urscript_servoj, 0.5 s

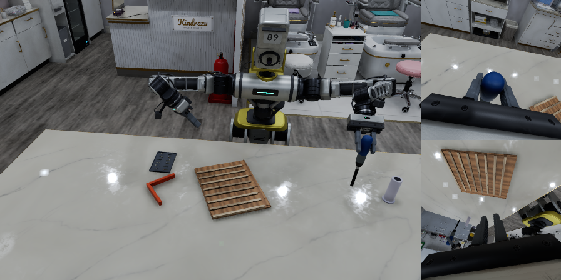R joints 105 66 -82 87 -46 98 -97, 419 -270 272, -9 63 -78, -78 -53 -34, 14. L joints 134 71 -116 110 -108 55 43, 547 337 305, 84 -3 -54, -4 -100 -1, 34. Torso joints 287. Base. Camera 1492 -57 940, -82 -12 -57, -15 99 0
servoj([1.8397, 1.1443, -1.4239, 1.5165, -0.8073, 1.7166, -1.6849]) # right
rq_move(223) # right
servoj([2.3472, 1.2416, -2.0166, 1.9132, -1.8764, 0.9614, 0.7455]) # left
rq_move(175) # left
set_torso([0.287])
set_base([0.000, 0.000, 0.0000])

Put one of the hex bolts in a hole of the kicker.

servoj([1.9791, 1.1495, -1.5493, 1.5659, -0.9499, 1.7942, -1.0961]) # right
servoj([2.2607, 0.9832, -2.0178, 1.9035, -1.9532, 0.8646, 0.9648]) # left
rq_move(254) # left
set_base([0.000, 0.000, 0.0001])
